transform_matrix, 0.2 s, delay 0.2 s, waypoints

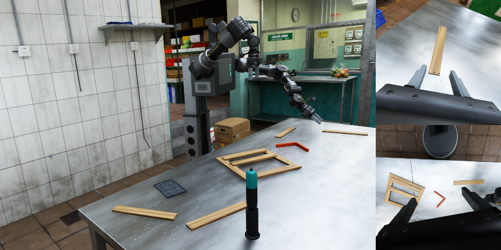R 368 -114 411, 0 0 -100, 0 100 0, 110. L 709 228 72, 76 -2 -65, -3 -100 0, 56. Base. Camera 930 -1794 588, -52 82 -25, 85 52 -7
right matrix: -1.000 -0.003 -0.003 0.368 -0.003 1.000 0.004 -0.114 0.003 0.004 -1.000 0.411; gripper: 0.110
left matrix: 0.647 -0.026 0.762 0.709 -0.019 -1.000 -0.018 0.228 0.762 -0.003 -0.647 0.072; gripper: 0.056
base: 0.000 0.000 0.000

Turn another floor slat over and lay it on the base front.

right matrix: -1.000 -0.012 -0.004 0.368 -0.012 1.000 0.003 -0.114 0.004 0.003 -1.000 0.411
left matrix: 0.645 -0.028 0.764 0.723 -0.017 -1.000 -0.022 0.233 0.764 0.002 -0.645 0.067; gripper: 0.061
base: 0.000 0.000 0.001
